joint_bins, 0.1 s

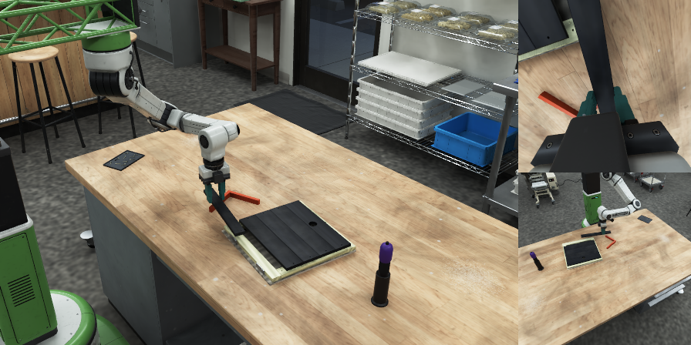R joints -39 51 105 123 -50 -100 20, 563 -181 76, 0 0 -100, -97 26 0, 35. Torso joints 469. Base. Camera -334 -1521 1077, 55 68 -49, 77 -63 -1

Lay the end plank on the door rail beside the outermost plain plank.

148 126 121 117 128 128 118 67 131 128 128 128
